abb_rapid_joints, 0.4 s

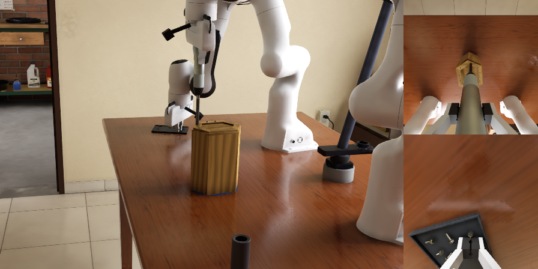R joints -53 25 13 147 -31 11 28, 416 -593 16, 0 0 -100, 61 79 0, 2. L joints -48 -9 84 109 9 72 33, 489 2 402, 1 0 -100, 0 -100 0, 31. Camera 859 1435 626, -25 -92 -29, -97 25 3
T_ROB_R: MoveAbsJ [-52.7,24.5,13.4,146.9,-31.1,10.9,27.8], vmax, fine, tool0;
T_ROB_R: g_MoveTo 2.0;
T_ROB_L: MoveAbsJ [-47.7,-9.2,83.7,108.9,9.2,71.7,33.0], vmax, fine, tool0;
T_ROB_L: g_MoveTo 31.2;

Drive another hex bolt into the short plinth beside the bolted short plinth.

T_ROB_R: MoveAbsJ [-60.5,19.3,23.2,148.9,-22.4,15.8,21.8], vmax, fine, tool0;
T_ROB_R: g_MoveTo 3.4;
T_ROB_L: MoveAbsJ [-47.9,-9.1,84.0,109.4,9.0,71.3,33.0], vmax, fine, tool0;
T_ROB_L: g_MoveTo 21.5;
